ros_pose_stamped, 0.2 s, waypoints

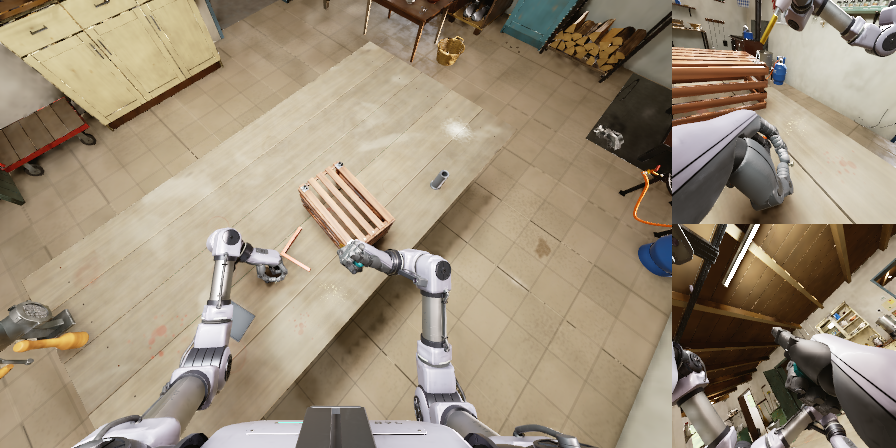R 288 -1 369, -56 83 5, 70 44 56, 0, tips 68 94 80, 21 32 66, 5 29 60, -10 27 56, -27 38 70. L 311 200 82, -64 -20 -74, -37 93 7, 0, tips 15 -40 108, 21 -51 110, 5 -44 68, -12 -41 60, -27 -39 55. Base. Head 0 69. Camera 216 0 869, 36 0 -93, 0 -100 0
right_pose: {position: {x: 0.2876, y: -0.0013, z: 0.3688}, orientation: {x: -0.130, y: -0.677, z: -0.514, w: 0.511}}
right_gripper: {position: 0.0000}
right_thumb: {thumb_x: 0.0678, thumb_y: 0.0941, thumb_z: 0.0798}
right_index: {index_x: 0.0207, index_y: 0.0322, index_z: 0.0661}
right_middle: {middle_x: 0.0050, middle_y: 0.0294, middle_z: 0.0599}
right_ring: {ring_x: -0.0104, ring_y: 0.0273, ring_z: 0.0561}
right_little: {little_x: -0.0269, little_y: 0.0381, little_z: 0.0697}
left_pose: {position: {x: 0.3111, y: 0.2005, z: 0.0821}, orientation: {x: 0.186, y: -0.915, z: 0.036, w: 0.356}}
left_gripper: {position: 0.0000}
left_thumb: {thumb_x: 0.0153, thumb_y: -0.0397, thumb_z: 0.1080}
left_index: {index_x: 0.0212, index_y: -0.0510, index_z: 0.1096}
left_middle: {middle_x: 0.0050, middle_y: -0.0436, middle_z: 0.0680}
left_ring: {ring_x: -0.0115, ring_y: -0.0410, ring_z: 0.0604}
left_little: {little_x: -0.0273, little_y: -0.0386, little_z: 0.0546}
base: {forward: 0.0000, left: 0.0000, turn_left: 0.000}
head: {pan: -0.001, tilt: 1.202}

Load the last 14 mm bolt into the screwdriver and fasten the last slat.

right_pose: {position: {x: 0.2569, y: 0.0103, z: 0.3021}, orientation: {x: -0.098, y: -0.687, z: -0.503, w: 0.515}}
right_gripper: {position: 0.0004}
right_thumb: {thumb_x: 0.0642, thumb_y: 0.0951, thumb_z: 0.0796}
right_index: {index_x: 0.0206, index_y: 0.0340, index_z: 0.0640}
right_middle: {middle_x: 0.0050, middle_y: 0.0332, middle_z: 0.0592}
right_ring: {ring_x: -0.0104, ring_y: 0.0295, ring_z: 0.0522}
right_little: {little_x: -0.0270, little_y: 0.0386, little_z: 0.0665}
left_pose: {position: {x: 0.3530, y: 0.1105, z: 0.0785}, orientation: {x: 0.357, y: -0.819, z: 0.064, w: 0.445}}
left_thumb: {thumb_x: 0.0157, thumb_y: -0.0419, thumb_z: 0.1070}
left_index: {index_x: 0.0213, index_y: -0.0486, index_z: 0.1084}
left_middle: {middle_x: 0.0050, middle_y: -0.0436, middle_z: 0.0679}
left_ring: {ring_x: -0.0114, ring_y: -0.0411, ring_z: 0.0612}
left_little: {little_x: -0.0271, little_y: -0.0386, little_z: 0.0554}
base: {forward: 0.0002, left: -0.0003, turn_left: 0.000}
